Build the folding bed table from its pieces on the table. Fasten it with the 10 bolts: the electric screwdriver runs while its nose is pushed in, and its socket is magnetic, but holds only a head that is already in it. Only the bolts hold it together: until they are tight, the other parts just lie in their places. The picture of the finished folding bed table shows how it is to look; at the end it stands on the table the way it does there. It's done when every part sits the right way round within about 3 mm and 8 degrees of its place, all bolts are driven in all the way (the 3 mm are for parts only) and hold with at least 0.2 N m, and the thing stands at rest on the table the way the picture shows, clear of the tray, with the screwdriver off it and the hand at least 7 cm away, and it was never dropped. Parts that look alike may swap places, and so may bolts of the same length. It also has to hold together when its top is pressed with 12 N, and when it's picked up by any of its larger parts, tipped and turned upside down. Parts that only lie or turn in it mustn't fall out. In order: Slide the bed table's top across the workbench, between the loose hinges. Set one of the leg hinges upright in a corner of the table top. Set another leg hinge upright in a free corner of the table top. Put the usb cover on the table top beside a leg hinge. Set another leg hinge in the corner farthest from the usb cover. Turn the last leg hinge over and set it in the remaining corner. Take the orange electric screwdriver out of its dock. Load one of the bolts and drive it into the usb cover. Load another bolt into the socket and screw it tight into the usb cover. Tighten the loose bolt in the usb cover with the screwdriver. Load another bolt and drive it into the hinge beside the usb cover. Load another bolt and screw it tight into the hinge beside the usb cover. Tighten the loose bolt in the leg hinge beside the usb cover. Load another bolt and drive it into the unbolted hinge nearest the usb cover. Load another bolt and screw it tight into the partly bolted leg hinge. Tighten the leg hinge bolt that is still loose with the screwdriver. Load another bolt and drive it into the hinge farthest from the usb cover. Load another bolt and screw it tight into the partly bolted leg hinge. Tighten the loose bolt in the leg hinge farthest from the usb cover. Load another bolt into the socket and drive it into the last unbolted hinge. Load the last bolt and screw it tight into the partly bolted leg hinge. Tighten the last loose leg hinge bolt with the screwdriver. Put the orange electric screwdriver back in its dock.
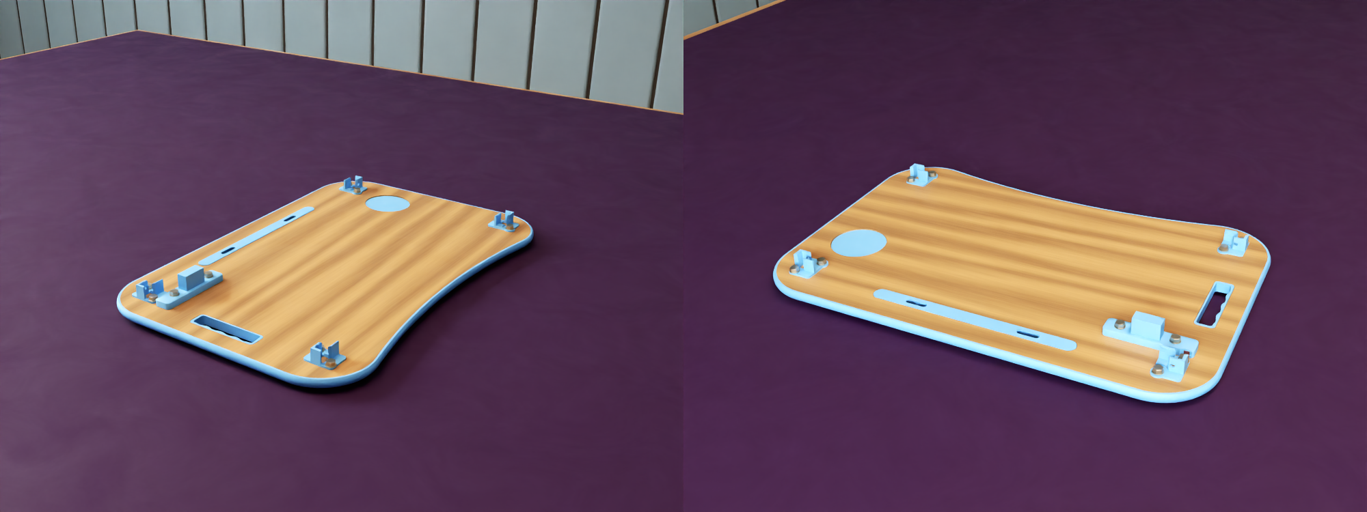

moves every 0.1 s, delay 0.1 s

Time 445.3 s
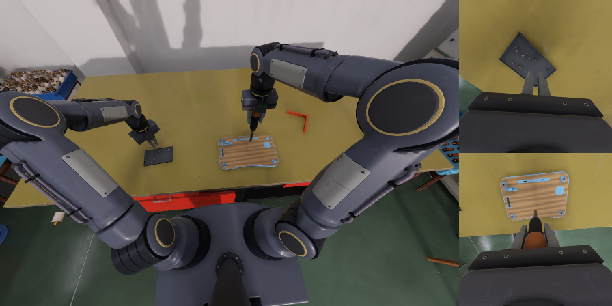C559 R523613353500600500600500509034e555531284 L406661356501600500564500576008e406553295

L500522499
L500517499
L500511499
L500504499
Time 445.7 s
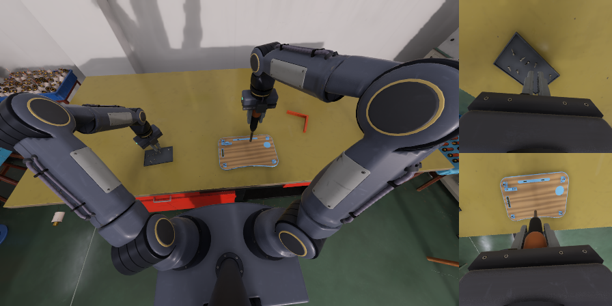C559 R523613353500600500600500509034e555531284 L406669356501600499564500576008e405556299

hold
hold
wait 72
L501501499
L501507498500502500500
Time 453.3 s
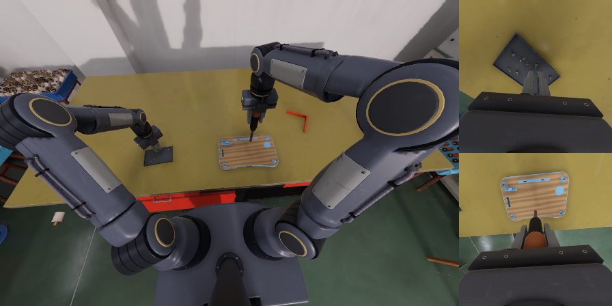C559 R523613353500600500600500509034e555531284 L406670356501600500564500577008e405557299

L500513498500503500500
L500516498500503500500
L500516499
L501512499500501501500
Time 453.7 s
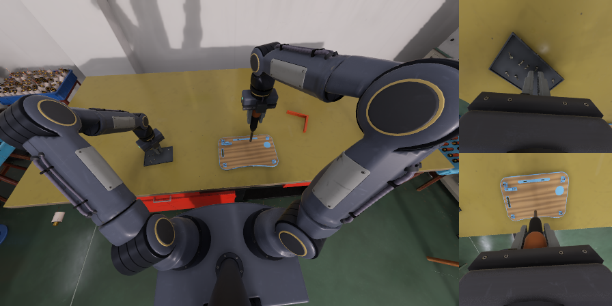C559 R523613353500600500600500509034e555531284 L406677355501600499567500574008e404560302

L501506499
L501502499
hold
L500500499500500500503
L500500499500500500503
L500500499500500500503
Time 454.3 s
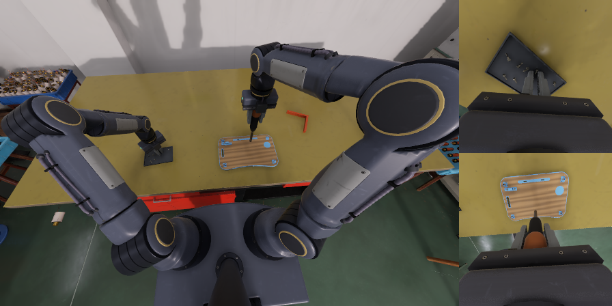C559 R523613353500600500600500509034e555531284 L406678355500600499568501574008e404561303

L500500499500500500503
L501500499500500500496
hold
hold
hold
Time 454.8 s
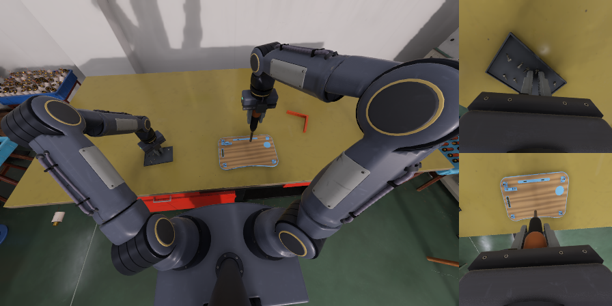C559 R523613353500600500600500509034e555531284 L406678355500600500568500574006e404561303

L500500499
L499500500
L497500501
hold
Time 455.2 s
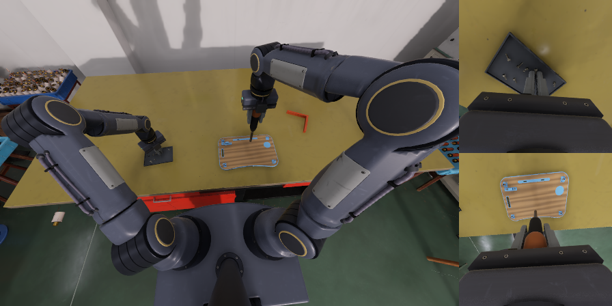C559 R523613353500600500600500509034e555531284 L406678356500600499568501573004e404562303

hold
L498500500501500500495
hold
L499500500500500500500
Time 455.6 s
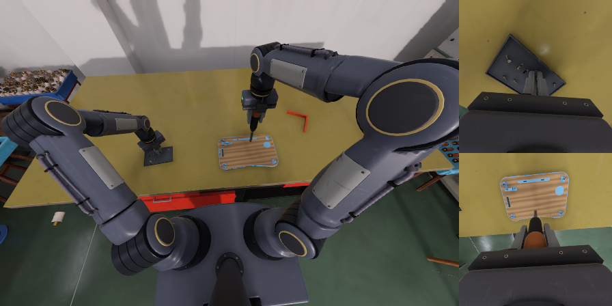C559 R523613353500600500600500509034e555531284 L405678356500600500568500573003e403562303

hold
hold
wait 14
L500500499500500500509
L500497499
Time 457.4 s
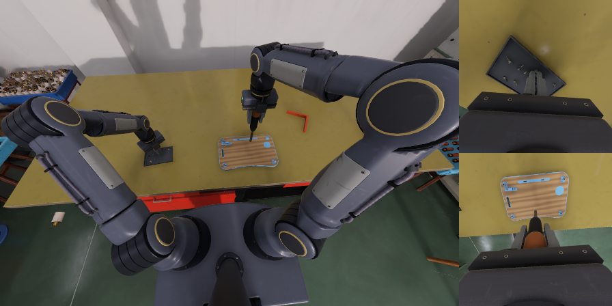C559 R523613353500600500600500509034e555531284 L405678356500600500568500573002e403562303

L500493499
L503487499500498500500
L506483499500494500500
L510483499500488500500
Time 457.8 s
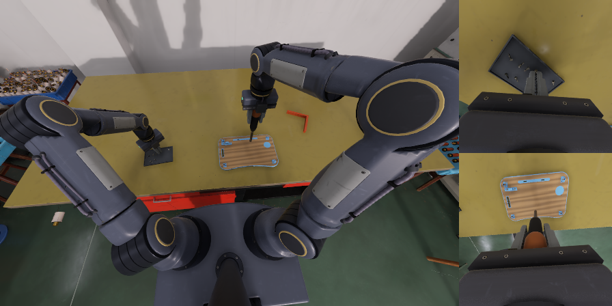C559 R523613353500600500600500509034e555531284 L406674356500600499565500576002e405559301

L515485499500482500509
L520489499500475500500
L523494499500470500500
L525496498500468500500
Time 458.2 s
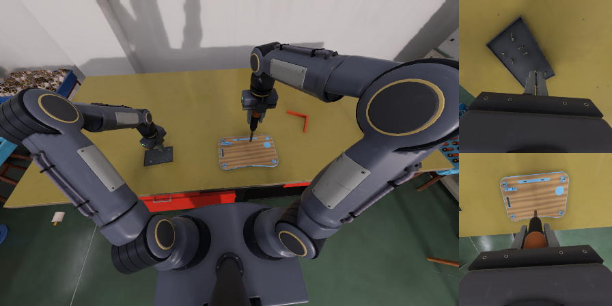C559 R523613353500600500600500509034e555531284 L414669356501600500533500594003e411554301

L526497498500467500500
L526496497500466500500
L526496497500466500500
L526496498500466500500
